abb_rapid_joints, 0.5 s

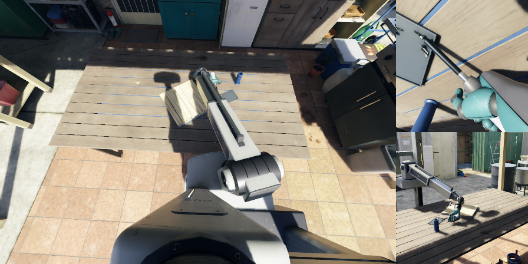R joints -16 70 267 -56 -69 -65, 792 8 50, 31 -95 -4, 18 10 -98, 0, tips 35 65 102, 18 32 74, 5 29 74, -8 26 68, -19 27 69. Torso joints 690. Base. Camera 11 173 884, 36 1 -93, 3 -100 0
MoveAbsJ [-15.8,69.6,267.2,-55.5,-69.2,-65.3], vmax, fine, tool0;
g_MoveTo 0.0;
Set_thumb [35.4,65.2,102.3];
Set_index [18.3,31.9,74.4];
Set_middle [5.1,29.1,73.9];
Set_ring [-8.3,26.0,68.3];
Set_little [-19.4,27.4,68.7];
Set_torso [690.2];
Set_base [0.0,0.0,0.0];

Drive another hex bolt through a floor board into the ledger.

MoveAbsJ [-15.6,69.4,267.1,-55.3,-68.9,-65.3], vmax, fine, tool0;
Set_thumb [33.5,67.1,100.5];
Set_index [19.6,31.8,74.0];
Set_middle [5.2,29.1,73.8];
Set_ring [-8.3,27.0,56.3];
Set_little [-18.3,27.5,48.7];
Set_base [0.1,0.1,0.0];
